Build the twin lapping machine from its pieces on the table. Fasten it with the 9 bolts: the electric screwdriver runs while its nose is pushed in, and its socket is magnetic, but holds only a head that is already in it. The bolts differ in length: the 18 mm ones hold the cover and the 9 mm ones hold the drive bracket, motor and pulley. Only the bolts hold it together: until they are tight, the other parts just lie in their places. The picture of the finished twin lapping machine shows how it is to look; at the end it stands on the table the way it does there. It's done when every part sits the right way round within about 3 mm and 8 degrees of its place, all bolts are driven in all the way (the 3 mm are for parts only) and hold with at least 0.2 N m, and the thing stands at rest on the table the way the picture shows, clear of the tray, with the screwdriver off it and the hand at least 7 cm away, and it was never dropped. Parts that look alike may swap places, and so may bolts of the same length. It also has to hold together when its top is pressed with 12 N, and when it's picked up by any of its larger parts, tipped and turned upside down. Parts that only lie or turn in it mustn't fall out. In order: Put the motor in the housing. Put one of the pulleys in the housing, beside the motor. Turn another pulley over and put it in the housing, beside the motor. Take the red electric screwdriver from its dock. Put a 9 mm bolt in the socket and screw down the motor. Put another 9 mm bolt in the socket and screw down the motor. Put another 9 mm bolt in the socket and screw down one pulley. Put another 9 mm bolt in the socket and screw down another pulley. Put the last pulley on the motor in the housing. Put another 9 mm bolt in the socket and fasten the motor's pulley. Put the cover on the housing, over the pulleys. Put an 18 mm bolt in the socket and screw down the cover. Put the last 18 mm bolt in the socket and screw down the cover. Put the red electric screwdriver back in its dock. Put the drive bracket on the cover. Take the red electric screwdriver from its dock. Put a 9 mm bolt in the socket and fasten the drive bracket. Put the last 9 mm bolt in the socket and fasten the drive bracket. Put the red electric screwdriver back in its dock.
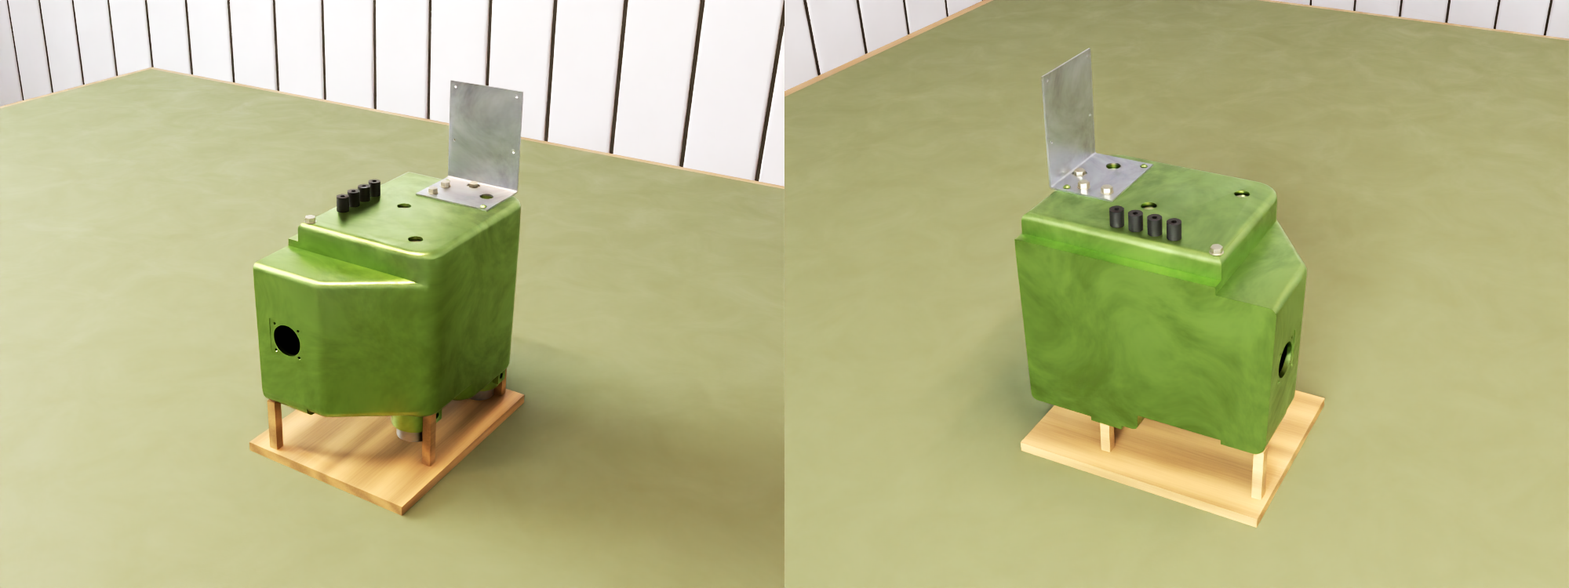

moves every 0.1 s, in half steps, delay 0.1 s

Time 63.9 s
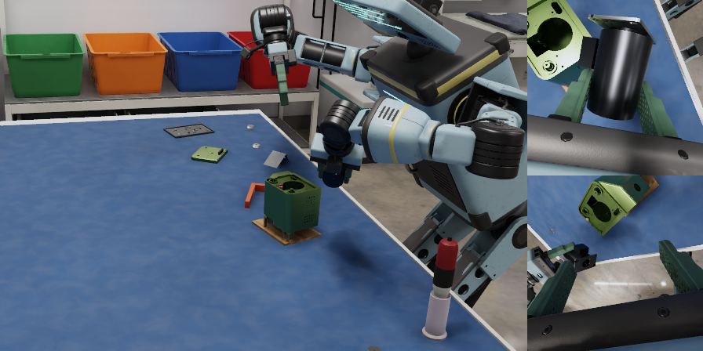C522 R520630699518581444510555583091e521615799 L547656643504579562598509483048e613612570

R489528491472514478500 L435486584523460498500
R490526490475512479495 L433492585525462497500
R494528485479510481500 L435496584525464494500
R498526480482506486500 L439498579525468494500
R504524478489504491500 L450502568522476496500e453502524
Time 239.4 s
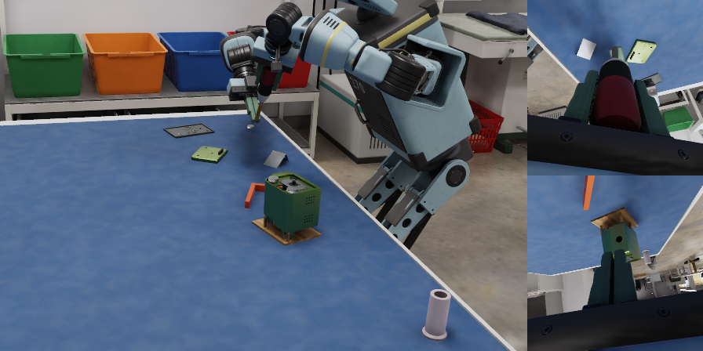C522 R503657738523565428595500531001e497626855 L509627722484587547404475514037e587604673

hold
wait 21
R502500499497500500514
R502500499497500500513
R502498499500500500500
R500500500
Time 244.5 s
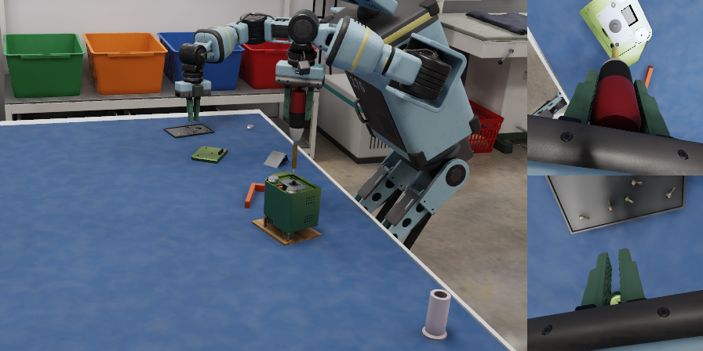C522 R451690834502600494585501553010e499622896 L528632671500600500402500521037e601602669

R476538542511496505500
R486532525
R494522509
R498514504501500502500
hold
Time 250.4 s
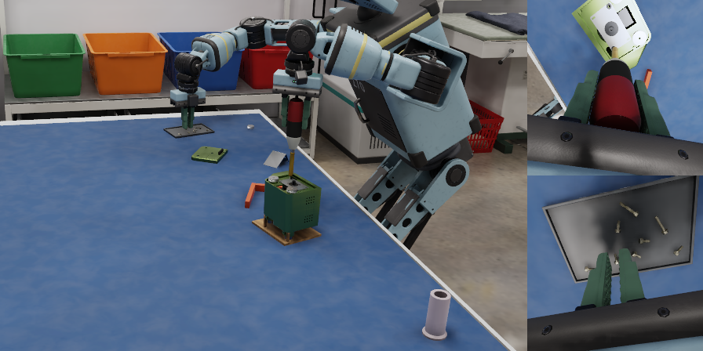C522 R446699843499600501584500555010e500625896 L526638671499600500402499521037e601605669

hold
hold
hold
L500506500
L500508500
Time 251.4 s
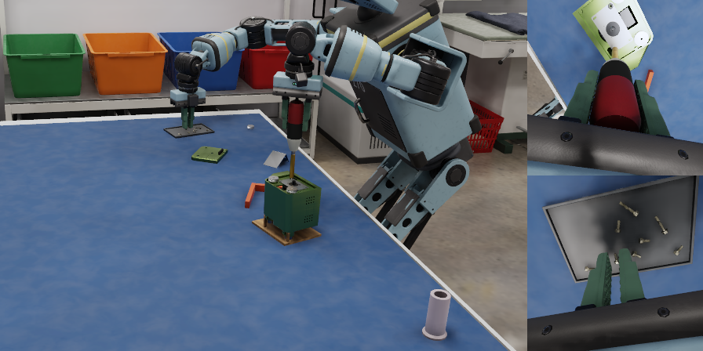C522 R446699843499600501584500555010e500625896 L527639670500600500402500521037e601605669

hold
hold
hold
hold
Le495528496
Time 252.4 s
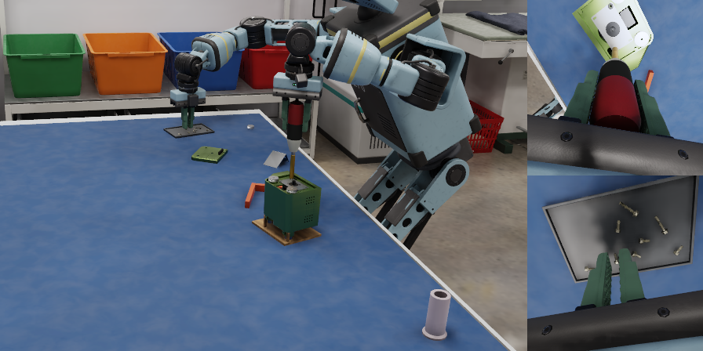C522 R446699843499600501584500555010e500625896 L527640670499600500402499521037e600608669

hold
hold
L500510500
hold
hold
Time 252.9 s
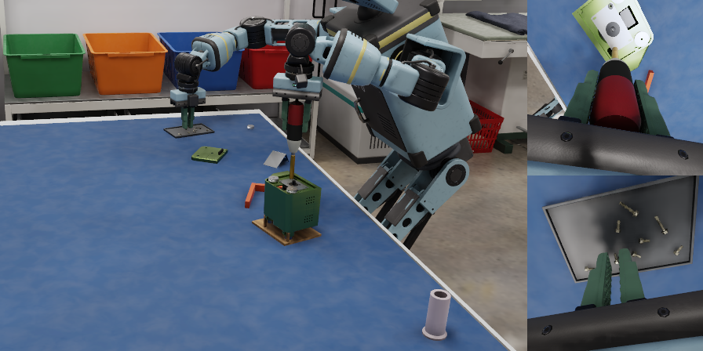C522 R446699843499600501584500555010e500625896 L527640670499600500402499521037e600609669

L499510498
hold
hold
L500510500
L500512500
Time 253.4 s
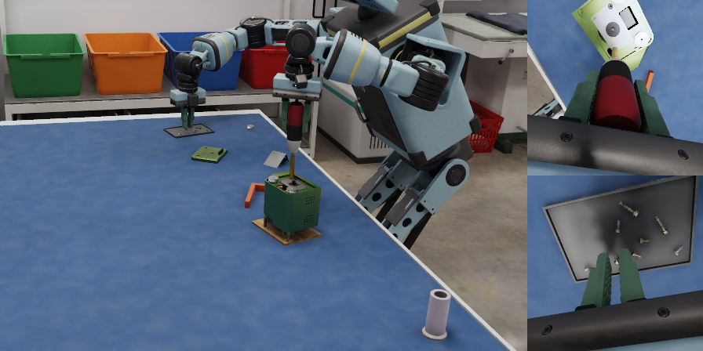C522 R446699843499600501584500555010e500625896 L527640670500600500402500521037e600609669

hold
hold
hold
hold
hold
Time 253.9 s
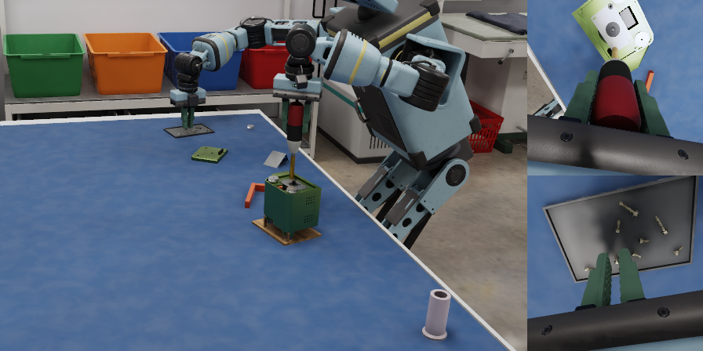C522 R446699843499600501584500555010e500625896 L527640670499600500402499520037e600609668

hold
hold
hold
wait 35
R500496497
R500490497
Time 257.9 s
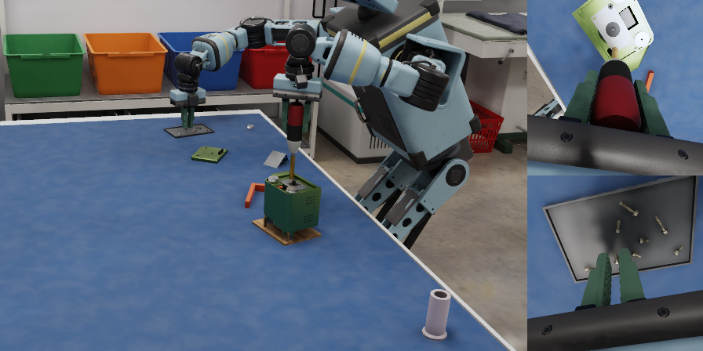C522 R446699843499600501584500555010e500625896 L527640670499600500402499521037e600609668

R502480496
R504470492
R506458481
R511448467
R518444453
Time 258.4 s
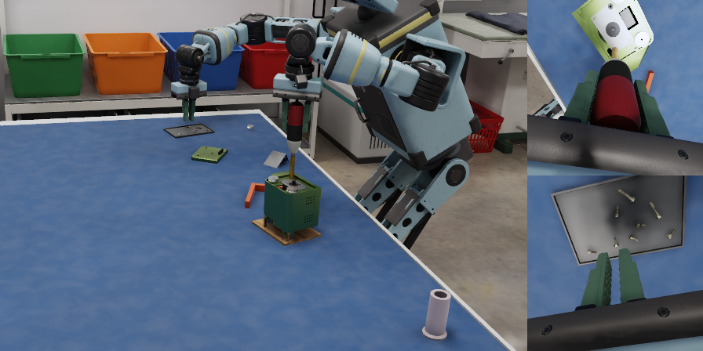C522 R448690840499600501584500555010e499622896 L527640670499600500402499521037e600609668

R522440442
R526438434
R529436430
R527438431
R526440430
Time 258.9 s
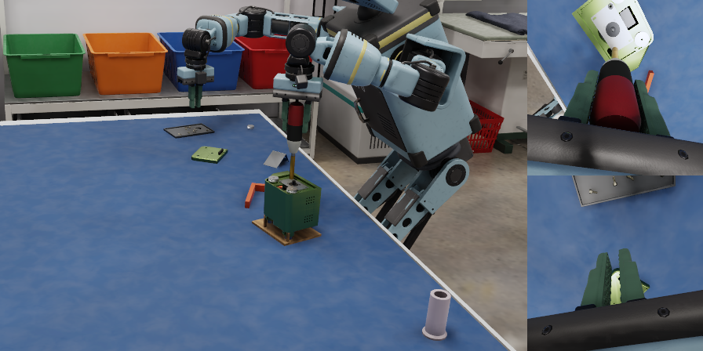C522 R454675825499600501584500555010e497615888 L527640670499600500402499521037e600609668

R526440430
R527440431e497464448
R526446440
R520456449
R513468463
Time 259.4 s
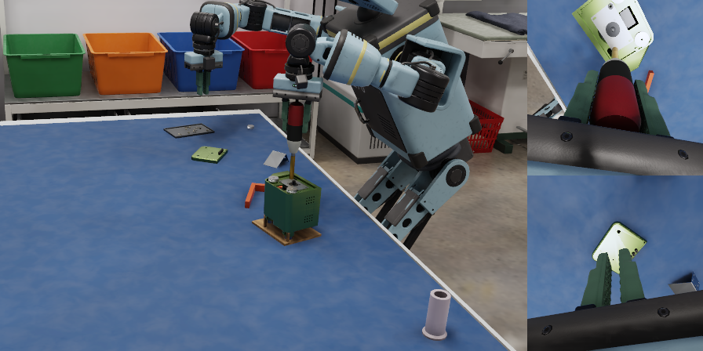C522 R462657805499600501584500554010e496606875 L527640670499600500402499521037e600609669

R505482476
R502492489
hold
hold
hold
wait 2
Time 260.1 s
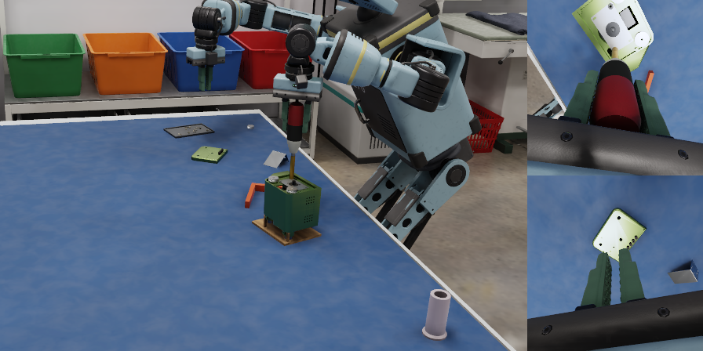C522 R463653801499600501584500555010e496604870 L527640670499600500402499521037e600609668

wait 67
R496504505
R493510515
R487524529500502500500
R477538544
R472550557500502500500
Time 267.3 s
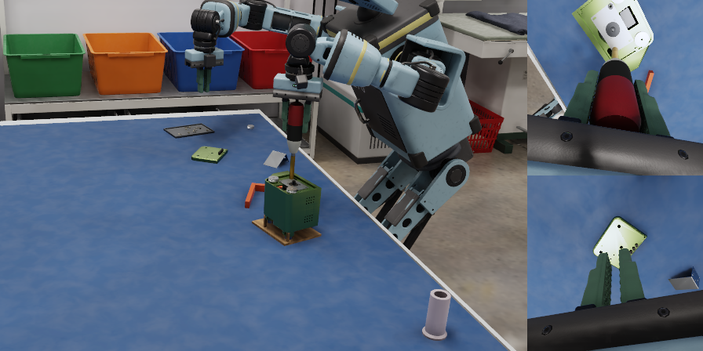C522 R461657806499600501584500554010e496605873 L527640670499600500402499521037e600609668

R470560568500504500500
R468564575
R467566578500502500500
R469566577500504500500
R469564577e509524543
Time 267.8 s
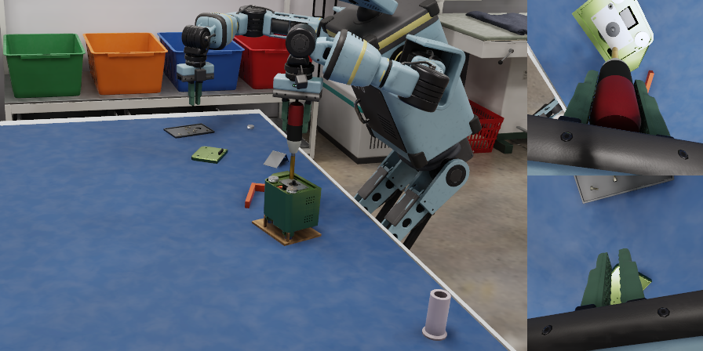C522 R453674826499600501586500552010e497614887 L527640670499600500402499521037e600609668

R470562571500502500500
R473562561500504500500
R480556547
R487548529
R493536515
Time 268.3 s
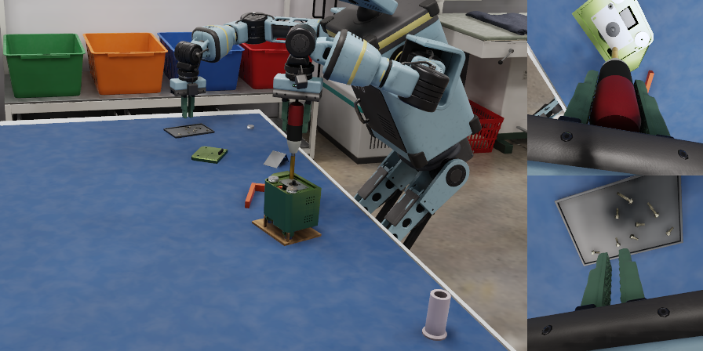C522 R446690843500600501587500549010e499621897 L527640670499600500402499521037e600609668

R498524504
R500512500
R500504497
hold
hold
hold
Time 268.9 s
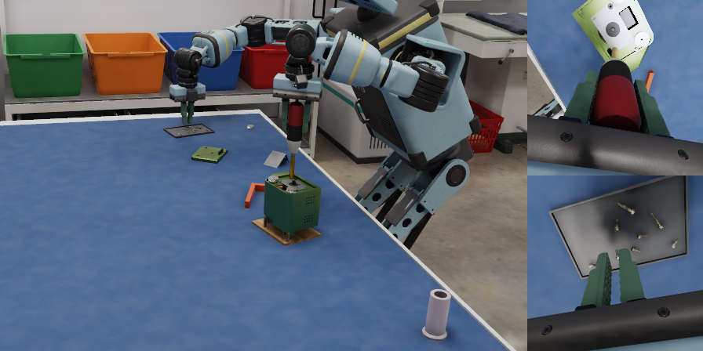C522 R446695844499600501587500549010e500624897 L527640670499600500402499521037e600609668

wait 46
R499504498502500499503
R499508498
R499512498500500500496
R499518498
R500520497
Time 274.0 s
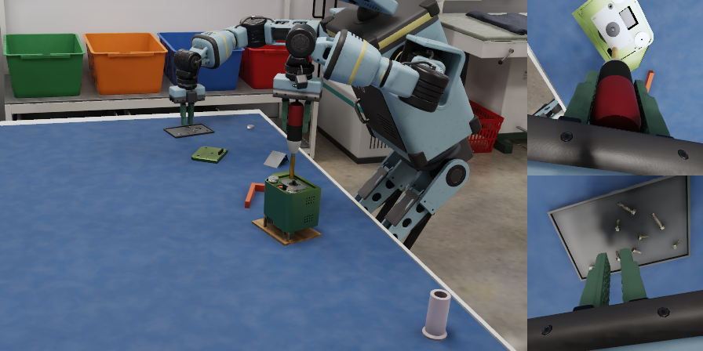C522 R446696843500600501587500549009e500625896 L527640670499600500402499521037e600609668

R502518499 L499512498
R500512500
R499506498
hold
hold
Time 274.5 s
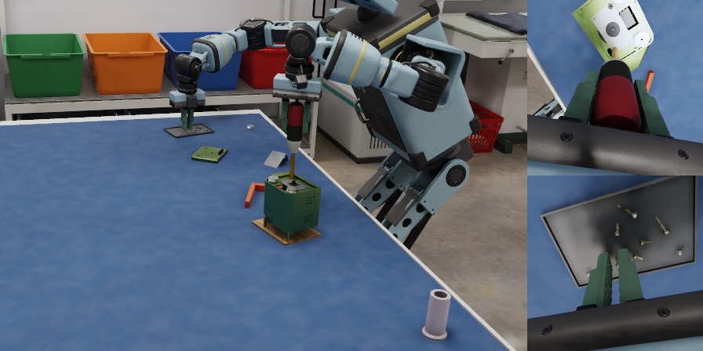C522 R446700843500600501587500549009e499627896 L527640670499600500402499521037e600609668

hold
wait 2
R500504500
R500506500
R500510500
R499512498
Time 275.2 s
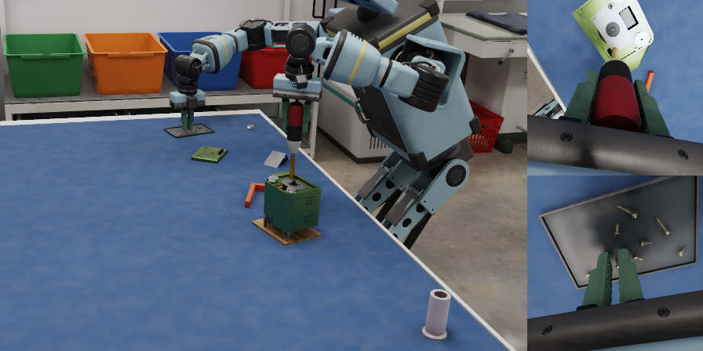C522 R446701843500600501587500549009e500627896 L527640670499600500402499521037e600609669

R500512497
R502510499
R500508500
hold
R499500498
hold
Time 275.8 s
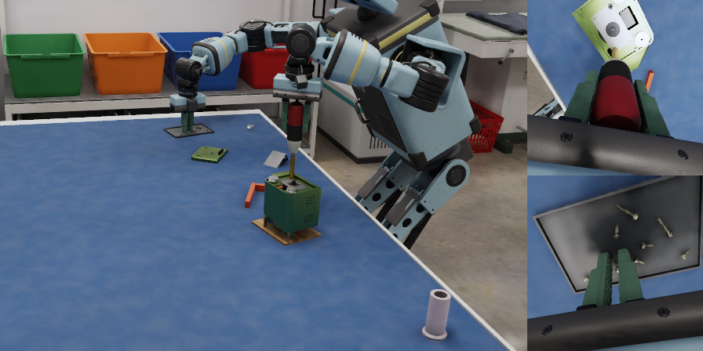C522 R446703843500600501587500549009e500628895 L527640670499600500402499521037e600609669

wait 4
R498502501500500500497
hold
R500500500500500500497
hold
hold
